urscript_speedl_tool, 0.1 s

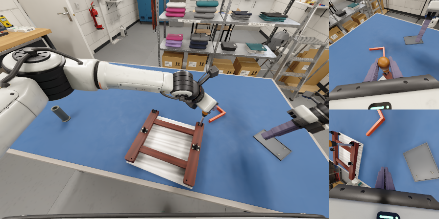R 451 470 258, -49 87 2, 86 49 -12, 2. L 202 378 362, 60 70 38, 54 0 -84, 35. Base. Camera 588, 0 75 66, 100 0 0

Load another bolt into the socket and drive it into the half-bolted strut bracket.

speedl(in_tool([-0.024, -0.117, 0.070, 0.48, -0.14, 1.10]), a=5) # right
rq_move(255) # right
speedl(in_tool([0.000, 0.000, 0.000, 0.00, 0.00, 0.00]), a=5) # left
rq_move(255) # left
set_base([0.000, 0.000, 0.00])
